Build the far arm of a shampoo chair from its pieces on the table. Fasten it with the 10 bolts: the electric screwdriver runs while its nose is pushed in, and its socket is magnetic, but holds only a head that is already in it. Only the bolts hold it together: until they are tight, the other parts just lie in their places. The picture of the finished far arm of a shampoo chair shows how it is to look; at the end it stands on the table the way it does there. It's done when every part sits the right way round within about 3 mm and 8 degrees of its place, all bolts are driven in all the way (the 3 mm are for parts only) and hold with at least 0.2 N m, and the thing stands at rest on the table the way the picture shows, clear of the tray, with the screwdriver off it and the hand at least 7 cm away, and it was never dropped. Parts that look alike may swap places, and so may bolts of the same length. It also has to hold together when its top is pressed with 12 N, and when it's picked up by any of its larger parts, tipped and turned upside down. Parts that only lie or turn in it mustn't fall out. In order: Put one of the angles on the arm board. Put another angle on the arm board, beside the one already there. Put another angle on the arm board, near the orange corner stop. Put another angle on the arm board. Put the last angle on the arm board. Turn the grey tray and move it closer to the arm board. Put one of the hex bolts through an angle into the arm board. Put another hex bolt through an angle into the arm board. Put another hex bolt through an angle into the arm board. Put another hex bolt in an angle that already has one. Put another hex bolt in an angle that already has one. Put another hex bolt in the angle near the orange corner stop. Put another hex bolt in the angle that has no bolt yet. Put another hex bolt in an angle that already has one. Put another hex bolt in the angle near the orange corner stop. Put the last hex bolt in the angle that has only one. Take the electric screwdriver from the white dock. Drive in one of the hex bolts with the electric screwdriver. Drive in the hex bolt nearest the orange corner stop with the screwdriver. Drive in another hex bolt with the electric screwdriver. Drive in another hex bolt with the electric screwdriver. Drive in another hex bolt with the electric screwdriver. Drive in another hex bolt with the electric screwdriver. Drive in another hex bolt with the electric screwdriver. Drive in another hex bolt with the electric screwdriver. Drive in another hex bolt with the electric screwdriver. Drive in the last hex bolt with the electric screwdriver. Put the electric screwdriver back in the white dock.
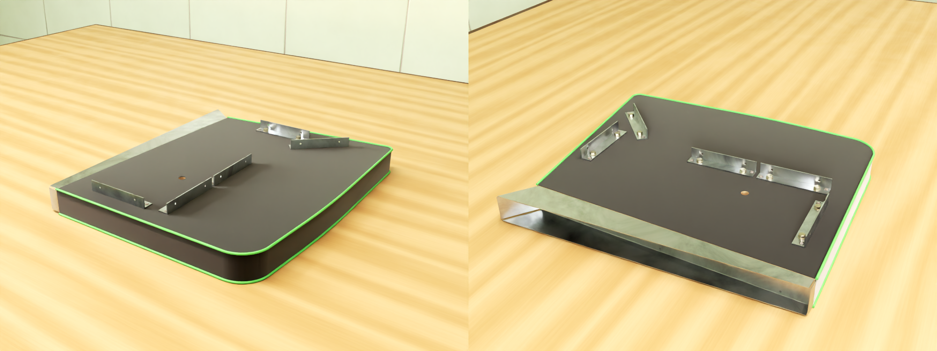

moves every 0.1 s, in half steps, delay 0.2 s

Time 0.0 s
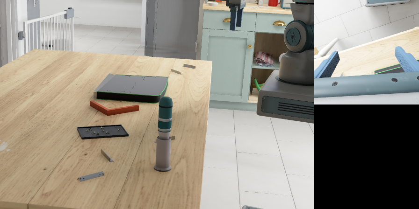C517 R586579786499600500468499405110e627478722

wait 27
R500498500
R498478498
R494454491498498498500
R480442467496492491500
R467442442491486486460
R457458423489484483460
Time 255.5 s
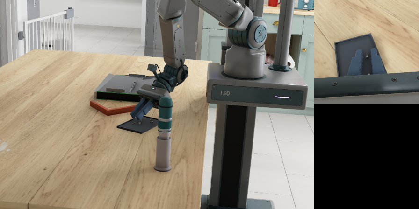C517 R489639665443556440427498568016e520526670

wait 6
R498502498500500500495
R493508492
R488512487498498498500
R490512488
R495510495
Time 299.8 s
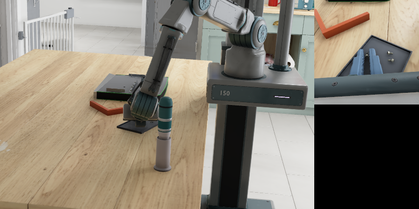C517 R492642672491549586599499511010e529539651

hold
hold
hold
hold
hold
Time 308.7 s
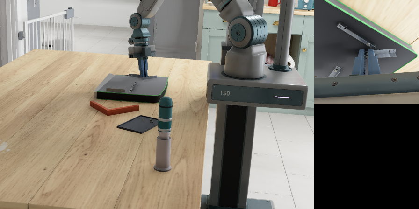C517 R492636793513598483580500560005e533512772

R498496500502500500500
R500498500
R500502500
R500504500
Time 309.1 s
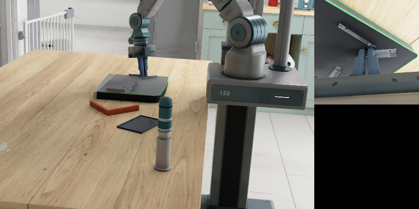C517 R492636793513598484580499560005e533511772

R500504500
R500504500
hold
hold
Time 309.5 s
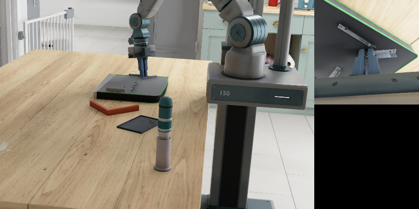C517 R492637793513598484580499560005e533512772

hold
hold
Re507502508
hold
hold
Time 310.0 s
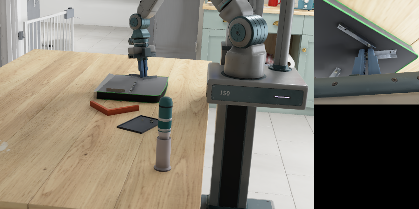C517 R492637793513598484580499560005e533512772

hold
hold
R500500500500500500509
R500502500
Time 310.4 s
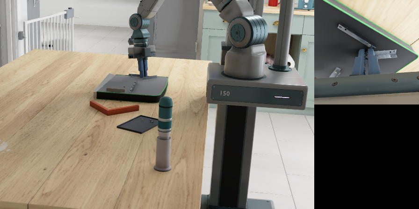C517 R492637793513598484580499560005e534512773

R500506500502500500500
R500504500502500500509
R500502500502500500514
R500502500500500500504
